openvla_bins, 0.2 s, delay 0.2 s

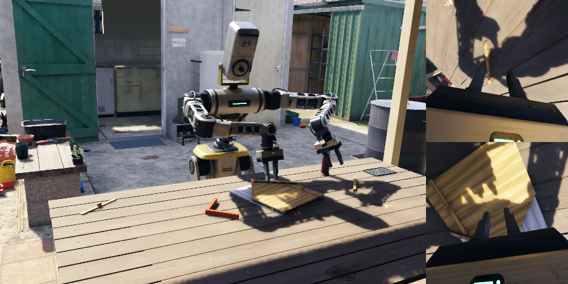R 254 154 1717, 9 100 2, -90 9 -42, 30. L 575 100 1863, 43 89 14, -75 26 61, 44. Base. Camera 666, 3 -97 -25

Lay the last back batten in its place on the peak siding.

93 128 122 128 140 131 70 142 144 128 135 106 102 102 128 128 128
